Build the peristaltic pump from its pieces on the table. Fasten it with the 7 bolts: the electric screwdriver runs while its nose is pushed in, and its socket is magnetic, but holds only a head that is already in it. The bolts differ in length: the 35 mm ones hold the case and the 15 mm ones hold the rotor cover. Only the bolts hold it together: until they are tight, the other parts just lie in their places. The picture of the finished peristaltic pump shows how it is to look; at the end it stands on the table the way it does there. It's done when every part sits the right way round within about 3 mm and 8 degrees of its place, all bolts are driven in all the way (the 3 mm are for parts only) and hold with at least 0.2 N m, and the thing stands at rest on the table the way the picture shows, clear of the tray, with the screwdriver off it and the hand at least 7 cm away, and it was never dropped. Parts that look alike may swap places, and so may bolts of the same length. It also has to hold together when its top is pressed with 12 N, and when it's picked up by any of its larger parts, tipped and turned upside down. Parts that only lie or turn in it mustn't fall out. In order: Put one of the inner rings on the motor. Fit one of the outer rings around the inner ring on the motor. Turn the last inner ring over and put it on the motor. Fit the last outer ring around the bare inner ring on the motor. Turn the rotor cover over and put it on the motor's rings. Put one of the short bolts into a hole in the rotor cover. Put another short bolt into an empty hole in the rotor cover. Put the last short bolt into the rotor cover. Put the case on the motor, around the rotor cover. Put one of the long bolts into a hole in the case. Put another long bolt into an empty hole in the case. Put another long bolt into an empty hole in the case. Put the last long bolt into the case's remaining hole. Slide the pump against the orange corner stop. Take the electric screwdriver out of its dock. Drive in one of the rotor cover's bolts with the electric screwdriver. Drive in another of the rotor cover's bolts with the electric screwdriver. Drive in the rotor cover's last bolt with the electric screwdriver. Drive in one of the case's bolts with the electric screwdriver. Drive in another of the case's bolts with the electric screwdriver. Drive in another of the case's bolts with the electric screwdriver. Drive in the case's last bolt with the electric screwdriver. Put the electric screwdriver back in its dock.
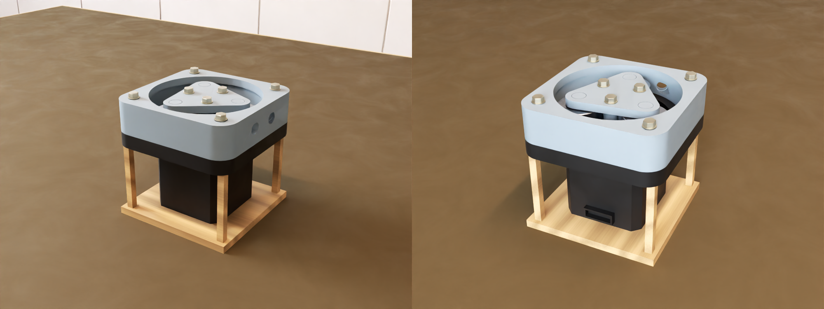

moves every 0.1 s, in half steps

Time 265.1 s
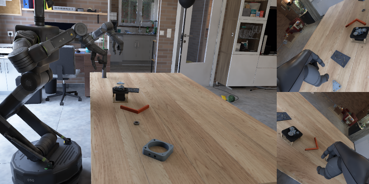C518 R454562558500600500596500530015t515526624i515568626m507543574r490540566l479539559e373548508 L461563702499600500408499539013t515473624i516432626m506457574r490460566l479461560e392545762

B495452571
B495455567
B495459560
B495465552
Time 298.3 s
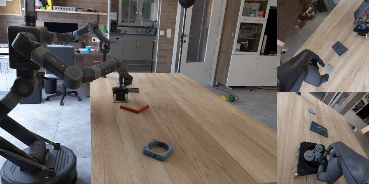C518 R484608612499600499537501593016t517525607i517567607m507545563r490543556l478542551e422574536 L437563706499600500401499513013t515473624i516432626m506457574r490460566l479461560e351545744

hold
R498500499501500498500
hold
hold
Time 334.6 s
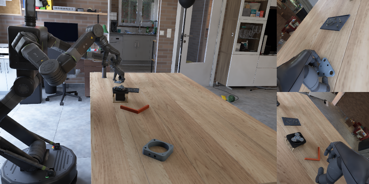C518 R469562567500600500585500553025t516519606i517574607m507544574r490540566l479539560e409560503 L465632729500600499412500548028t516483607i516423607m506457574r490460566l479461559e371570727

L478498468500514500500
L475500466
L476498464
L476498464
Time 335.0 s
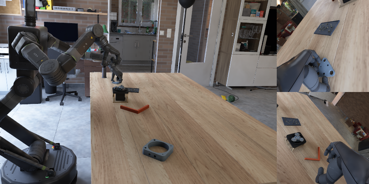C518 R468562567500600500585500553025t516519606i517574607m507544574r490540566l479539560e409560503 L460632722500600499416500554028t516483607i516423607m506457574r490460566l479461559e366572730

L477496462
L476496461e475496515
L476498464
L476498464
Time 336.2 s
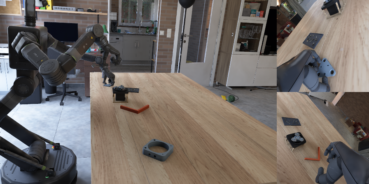C518 R469562567500600500585500553025t516519606i517574607m507544574r490540566l479539560e409560503 L446632700499600499415500553028t516483607i516423607m506457574r490460566l479461559e353572735

L476498461
L475498463
L476498464
L475498463
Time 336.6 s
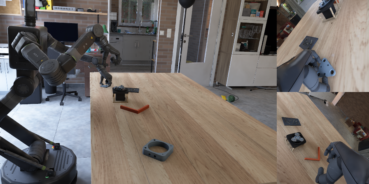C518 R469562567500600500585500553025t516519606i517574607m507544574r490540566l479539560e409560503 L442632693499600499416500553028t516483607i516423607m506457574r490460566l479461559e351572736

L476498461
L477498462
L479498464
L477500462
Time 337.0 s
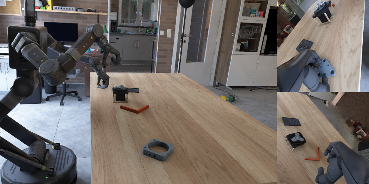C518 R468562567500600500585500553025t516519606i517574607m507544574r490540566l479539560e409560503 L436632685499600499415500553028t516483607i516423607m506457574r490460566l479461559e349573736

L476500461
L476500461
L477498462e498502499
L476498464
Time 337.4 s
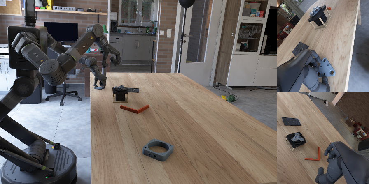C518 R468562566500600500585500553025t516519606i517574607m507544574r490540566l479539560e409560503 L432632677499600499416500554028t516483607i516423607m506457574r490460566l479461559e349575735

L476498464t501500500
L476500464
L477500467
L482500473
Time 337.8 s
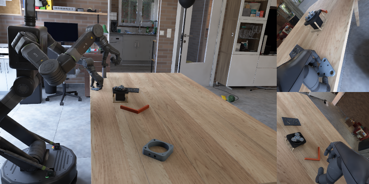C518 R468562566500600500585500553025t516519606i517574607m507544574r490540566l479539560e409560503 L427632670499600499415500553028t516483607i516423607m506457574r490460566l479461559e348576734

L486500481
L491498492
L495498497
hold
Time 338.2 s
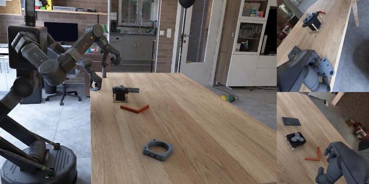C518 R468562566500600500585500553025t516519606i517574607m507544574r490540566l479539560e409560503 L425632668499600499416499554028t516483607i516423607m506457574r490460566l479461559e348577734

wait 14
L498498499
L498498496
L496498495
L494500491
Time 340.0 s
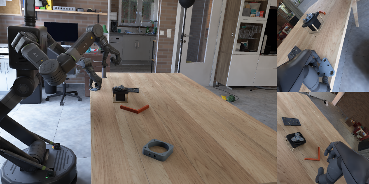C518 R468562566500600500585500553025t516519606i517574607m507544574r490540566l479539560e409560503 L425632667499600499416500554028t516483607i516424607m506457574r490460566l479461559e348578734

L492500490
L491498489
L492498490
L494498491
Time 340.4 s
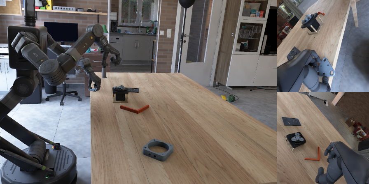C518 R468562566500600500585500553025t516519606i517574607m507544574r490540566l479539560e409560503 L423632665499600499416500554028t516483607i516424607m506457574r490460566l479461559e348579733

hold
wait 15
L498500499
L497500498
L496498495498500499500
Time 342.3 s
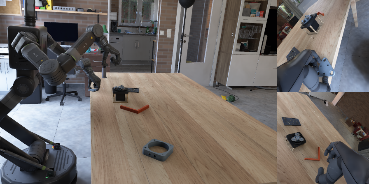C518 R468562566500600500585500553025t516519606i517574607m507544574r490540566l479539560e409560503 L423632664499600499416500554028t516483607i516424607m506457574r490460566l479461559e348579733

L495498494
L496498495
hold
hold
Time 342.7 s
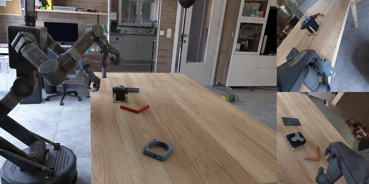C518 R468562566500600500585500553025t516519606i517574607m507544574r490540566l479539560e409560503 L423632663499600499416500554028t516483607i516424607m506457574r490460566l479461559e348579733

hold
L498498499t499499500
hold
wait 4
Lt500500499
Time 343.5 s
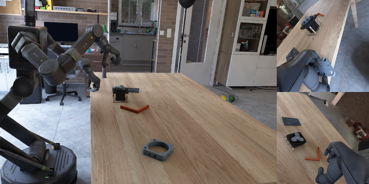C518 R468562566500600500585500553025t516519606i517574607m507544574r490540566l479539560e409560503 L423632663499600499416500554027t515482607i516424607m506457574r490460566l479461559e348579733

hold
Lt501500499
Lt501501500
hold
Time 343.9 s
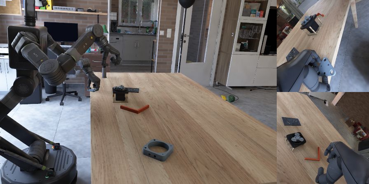C518 R468562566500600500585500553025t516519606i517574607m507544574r490540566l479539560e409560503 L423632663499600499416500554027t516482606i516424607m506457574r490460566l479461559e348579733

Lt500501500
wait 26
Rt500499504i499503505
Rt502492513i498512514
Rt501481517i498523516
Rt501473512i500525509
Rt500477504i501514503
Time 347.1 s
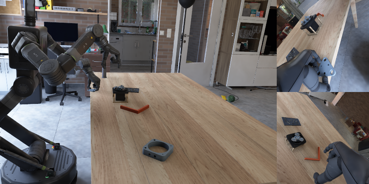C518 R468562566500600500585500553055t518501624i514598624m507544574r490540566l479539560e409560503 L423632663499600499416500554027t516483606i516424607m506457574r490460566l479461559e348579733

Rt498488500i501507499
Rt497495499
hold
hold
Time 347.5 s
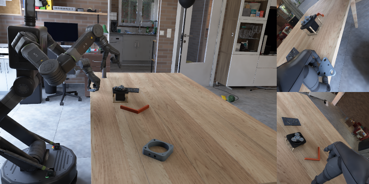C518 R468562566500600500585500553070t515488623i515601625m507544574r490540566l479539560e409560503 L423632663499600499416500554027t516483606i516424607m506457574r490460566l479461559e348579733

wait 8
Rt500502500i500499500
R503496499498504499500t500507501i500493500 L499498502
R506494499498508499500t500512501i500490500 L501494503
R512494496496512499500t500515501 L502486504
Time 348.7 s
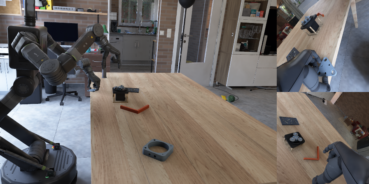C518 R469562566500600499587500550055t515497624i515591626m507544574r490540566l479539560e409560504 L423631663499600499416500554027t516483606i516424607m506457574r490460566l479461559e348579733

R519494496494518498500t500514500i500491499 L502476504
R528492495492526497500t500513500i500489500 L503464509
R532494493490532498500t500513500i500488500 L505450518500498500500
R535494492489534495500t500512500i500488500 L507436529500494500500
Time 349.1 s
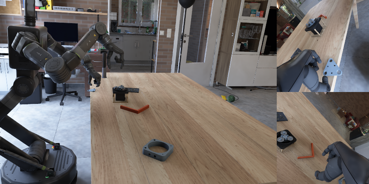C518 R475561564501600494594502535035t515512624i515580626m507544574r490540566l479539560e413558507 L424625665499600499415500553027t516483606i516424607m506457574r490460566l479461559e348576734

R535496492488534492500t500510500i500488500 L507426536500490500500
R533500491486534488500t500509500i500495500 L511418547500486500500
R528504491485534487500t500507500i500495500 L517414553500484500500
R526506491485532483500t500503499i500493498l500500499 L519412557500482500500
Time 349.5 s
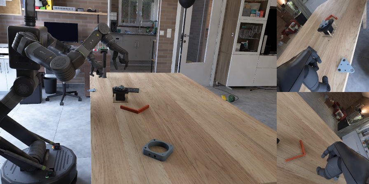C518 R483562562505598483600496508017t515525624i515569626m507544574r490540566l479539560e417557512 L427607676500600499410500544027t516483606i516424607m506457574r490460566l479461559e348568739

R523508492485528480500t501512497i502482496m500500497r500500497l500500498 L518412559502482501500
R521510495484526477500t502521493i504475492l500500497 L516412562502482501500
R516510499487524474500t502520494i503481493m500500497r500500497l501500497 L516416562500482500500
R510512502486520471500t499491503i497514504m499500502r500500502l500500502 L517414563500482500500
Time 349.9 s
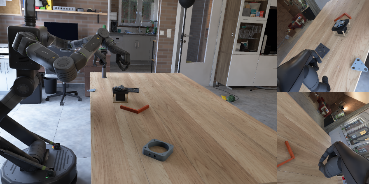C518 R487564560517594471597479491000t516539620i518550620m507544571r490540563l479539557e419558515 L431589689500600499405500532027t516483606i516424607m506457574r490460566l479461559e347560742

R507514507487516469500i497518505m499500503r500500502l500500502 L518410561500482500500
R503514514490512466500r500500502 L518410561500482500500
R498514520491508464500m500500501r500500501l500500501 L517418556500482500500
R495516528492502463500 L516428547500484500500
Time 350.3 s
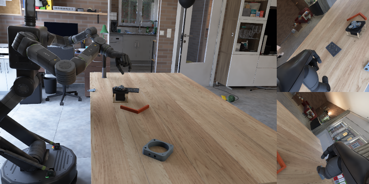C518 R489566564536585461588455486014t515526624i515567625m506544574r490540566l479539559e418562517 L435572701500600499402500519027t516483606i516424607m506457574r490460566l479461559e349553743

R491516535492498463500 L511440537502488501500e516474501
R484518537493494464500 L509454526502492501500
R479520541496490463500e491524503 L506468516501494498500
R473524549500484466500 L503484507
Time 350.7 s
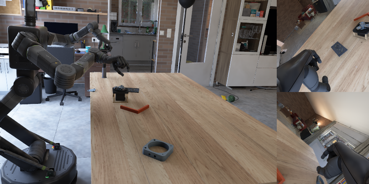C518 R486570572559570460574433493015t515526624i515567625m506544574r490540566l479539560e417568519 L437564706500600499401500514027t516483606i516424607m506457574r490460566l479461559e352549743

R467526555501482467500 L499492502
R463526557503480468500
R462526559503478468500
R455528561503474471500e485530507
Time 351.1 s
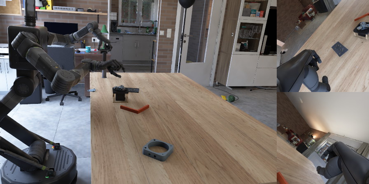C518 R480575585579555471557418502015t515526624i515567625m506544574r490540566l479539560e414575520 L438563706500600499401500513027t516483606i516424607m506457574r490460566l479461559e352549744

R450530562505474472500
R446536564507472476500
R441540564507470476500e482530512
R437542563509468477500
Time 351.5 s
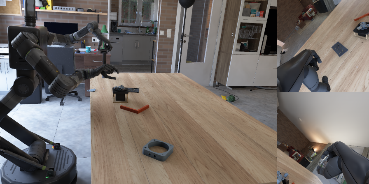C518 R469583600591539491540409509015t515526624i515567625m506544574r490540566l479539560e410582523 L438563706500600499401500514027t516483606i516424607m506457574r490460566l479461559e352549744

R433542561509468480500
R431542557508468481500e485528511
R428540555509468484500
R425540552510466485500
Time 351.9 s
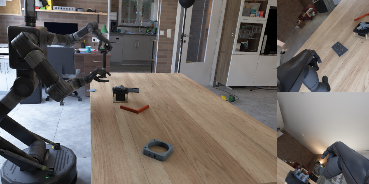C518 R456590612595528512527404511015t515526624i515567625m506544574r490540566l479539560e407588526 L437563706500600499401500514027t516483606i516424607m506457574r490460566l479461559e352549744

R424538550509468487500
R420542549509466487500e487520518
R419544546508466488500
R421546540510468490500
